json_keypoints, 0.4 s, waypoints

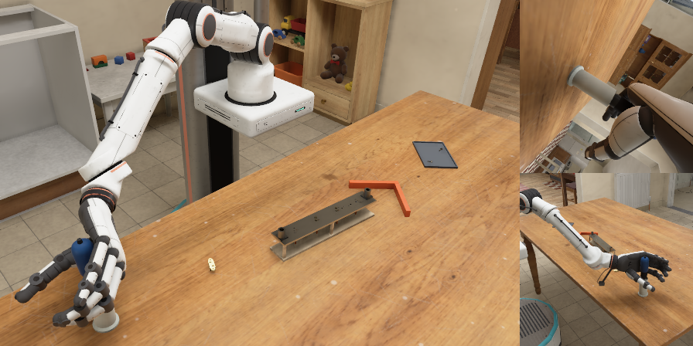R 508 -843 116, 23 -95 -19, 96 25 -11, 74, tips 30 10 180, 26 95 176, 6 116 174, -17 130 175, -39 139 150. Base. Camera 1113 -949 717, -61 58 -55, 68 73 1
{"arm": {"points": [480.7, -728.2, 138.5, 462.7, -854.7, 120.9, 553.6, -830.9, 110.6], "thumb": [30.3, 9.9, 180.0], "index": [25.6, 94.8, 175.5], "middle": [6.3, 116.5, 174.3], "ring": [-17.3, 130.1, 174.6], "little": [-39.3, 139.4, 149.7]}, "base": [0.0, 0.0, 0.000]}

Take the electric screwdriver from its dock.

{"arm": {"points": [480.6, -728.1, 138.6, 498.5, -845.2, 116.9, 517.7, -840.2, 114.8], "thumb": [48.0, 85.1, 149.0], "index": [29.5, 57.9, 92.8], "middle": [7.6, 56.2, 93.0], "ring": [-13.9, 51.8, 87.8], "little": [-31.2, 52.4, 79.6]}, "base": [-0.1, 0.1, 0.000]}
